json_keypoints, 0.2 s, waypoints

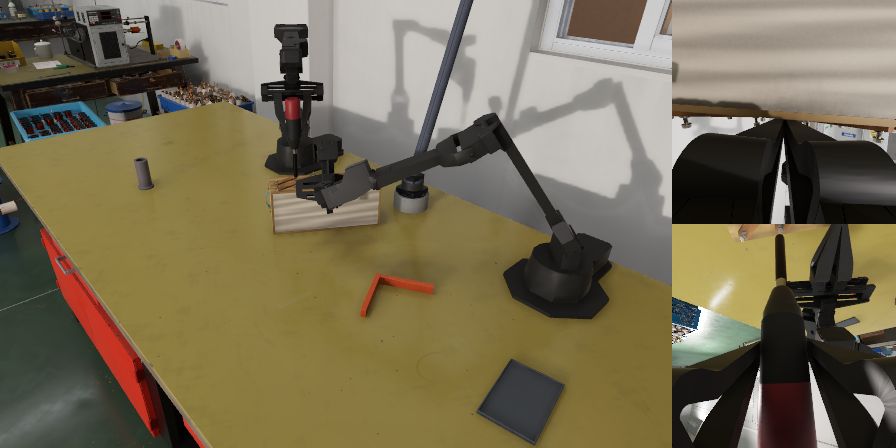R 337 -106 290, 45 61 -65, -80 60 0, 36. L 276 -64 135, -56 -76 -31, 81 -59 -1, 0. Camera 1002 781 664, -58 -64 -50, -74 67 1
{"right": {"points": [282.5, -178.6, 368.5, 359.5, -122.6, 290.3, 314.4, -89.1, 290.0]}, "left": {"points": [343.7, 27.8, 171.8, 283.9, -69.8, 134.5, 267.8, -58.0, 134.7]}}

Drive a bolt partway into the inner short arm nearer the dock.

{"right": {"points": [282.3, -178.8, 368.6, 355.5, -119.9, 290.4, 318.5, -92.3, 290.3]}, "left": {"points": [343.5, 27.9, 172.1, 283.8, -69.7, 134.5, 267.6, -57.8, 134.7]}}
